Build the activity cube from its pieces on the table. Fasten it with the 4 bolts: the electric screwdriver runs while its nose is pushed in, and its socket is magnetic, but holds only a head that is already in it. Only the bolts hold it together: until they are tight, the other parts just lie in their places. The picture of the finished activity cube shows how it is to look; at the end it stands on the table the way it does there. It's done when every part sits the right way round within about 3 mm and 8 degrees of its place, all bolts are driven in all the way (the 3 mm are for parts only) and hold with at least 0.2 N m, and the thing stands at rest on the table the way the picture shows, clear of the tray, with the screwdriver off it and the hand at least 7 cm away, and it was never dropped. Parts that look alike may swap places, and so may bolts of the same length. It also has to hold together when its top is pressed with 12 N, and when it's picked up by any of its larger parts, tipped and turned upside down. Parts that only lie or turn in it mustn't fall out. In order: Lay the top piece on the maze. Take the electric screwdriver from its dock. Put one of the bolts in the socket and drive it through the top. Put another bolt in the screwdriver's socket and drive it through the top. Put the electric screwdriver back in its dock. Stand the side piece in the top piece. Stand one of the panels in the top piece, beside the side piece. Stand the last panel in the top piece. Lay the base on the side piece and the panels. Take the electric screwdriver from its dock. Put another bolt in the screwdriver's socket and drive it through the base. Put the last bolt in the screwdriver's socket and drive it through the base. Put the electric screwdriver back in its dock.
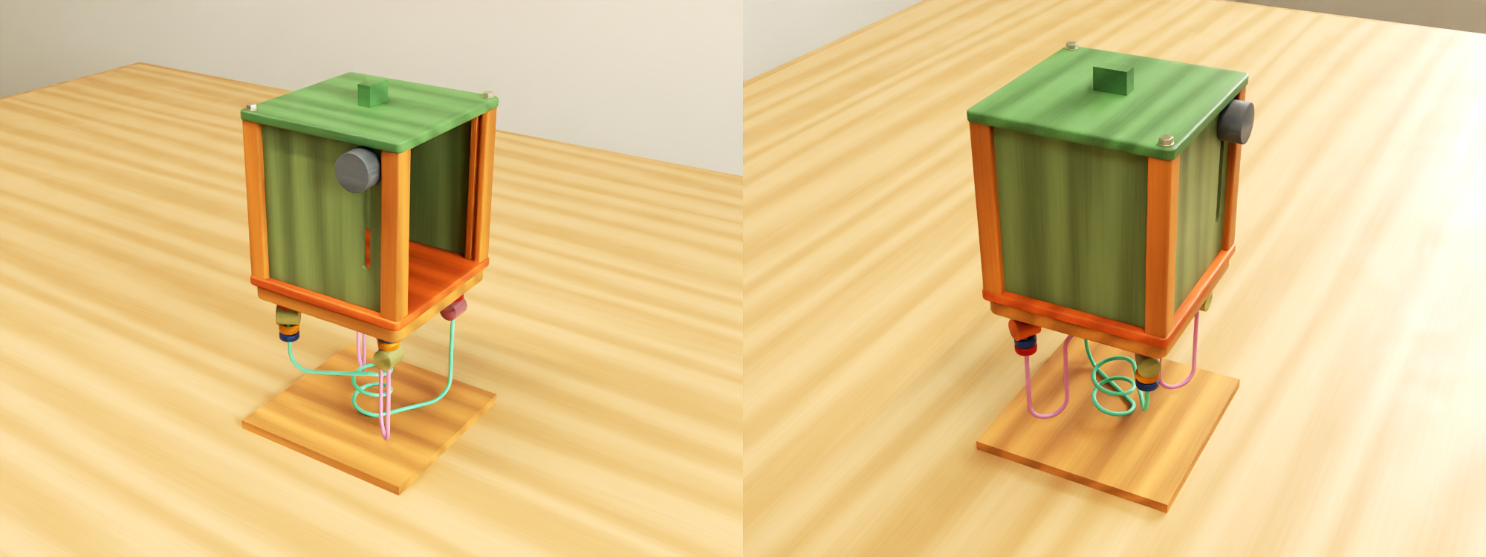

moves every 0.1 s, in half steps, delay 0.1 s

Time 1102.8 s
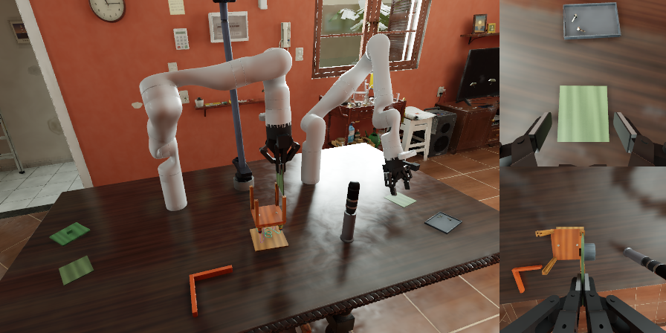C526 R516599441505600500599495515002e438537426 L653661495519591464411500454085e636523568

hold
R500502500500498500500
R500502500500496500500
R500502500500496500500
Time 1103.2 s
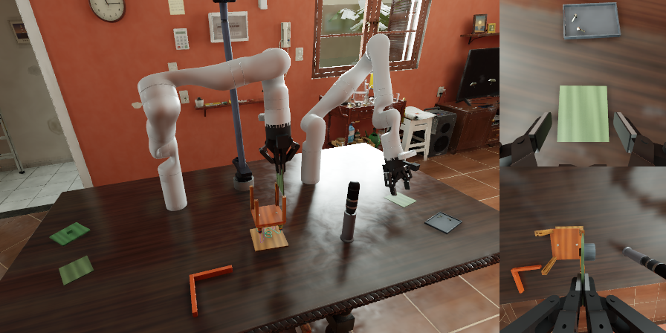C526 R516599441506600499599495515002e438537426 L653661495519591464411500454085e636523568

R500502500500496500500
hold
R500502500499498503500
R501502502497498503500
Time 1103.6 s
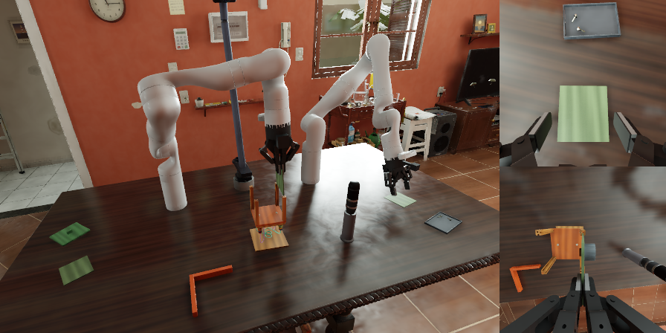C526 R516599441505600500598495517002e438537426 L653661495519591464411500454085e636523568

R502502504495500504500
R504502505493500505500
R504502505494500507500
R502504506493502505500
